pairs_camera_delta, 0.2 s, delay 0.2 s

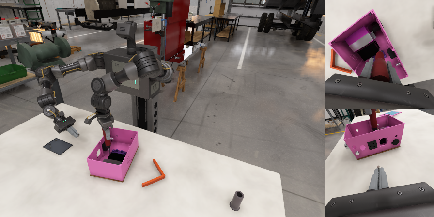R -521 161 1102, 74 67 -1, -37 40 -84, 2. L -301 144 980, -3 85 52, -57 -44 70, 35. Base. Camera 838, 4 -85 -53

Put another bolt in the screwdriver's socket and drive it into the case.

R: position x=+55 y=-17 z=-11 rotation rx=-4.9 ry=+13.1 rz=-17.0 grip=-2 | L: position x=+0 y=+1 z=+0 rotation rx=-0.1 ry=+0.0 rz=+0.0 grip=-13 | base forward=+0 left=+0 turn_left=+0.0
